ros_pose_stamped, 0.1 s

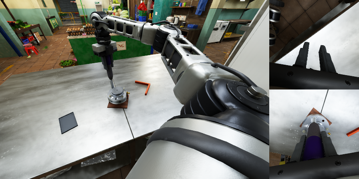R 528 -355 247, 0 0 -100, -2 -100 0, 31. L 460 211 172, 0 0 -100, 98 18 0, 24. Base. Head -50 40. Camera 94 -65 495, 49 -59 -64, -77 -64 0
right_pose: {position: {x: 0.5279, y: -0.3553, z: 0.2474}, orientation: {x: 1.000, y: -0.012, z: 0.000, w: 0.001}}
right_gripper: {position: 0.0314}
left_pose: {position: {x: 0.4596, y: 0.2108, z: 0.1717}, orientation: {x: -0.641, y: -0.768, z: 0.001, w: 0.001}}
left_gripper: {position: 0.0238}
base: {forward: 0.0000, left: 0.0000, turn_left: 0.000}
head: {pan: -0.873, tilt: 0.699}

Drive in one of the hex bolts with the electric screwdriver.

right_pose: {position: {x: 0.5272, y: -0.3560, z: 0.2404}, orientation: {x: 1.000, y: -0.012, z: -0.003, w: -0.001}}
right_gripper: {position: 0.0214}
left_pose: {position: {x: 0.4597, y: 0.2108, z: 0.1716}, orientation: {x: -0.641, y: -0.768, z: 0.001, w: 0.002}}
base: {forward: 0.0000, left: -0.0001, turn_left: -0.001}
head: {pan: -0.870, tilt: 0.699}
